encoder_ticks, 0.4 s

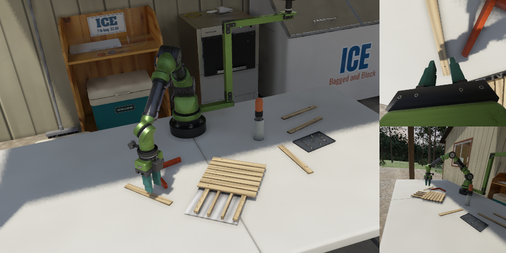R joints 23 41 -10 85 -10 64 -93, 425 -244 818, -1 0 -100, -64 77 0, 35. Camera 1477 -346 1622, -85 20 -49, 27 96 -8
2310,2514,1936,3015,1938,2779,995,35

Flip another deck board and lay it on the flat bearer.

2318,2537,1940,3026,1954,2739,1005,35
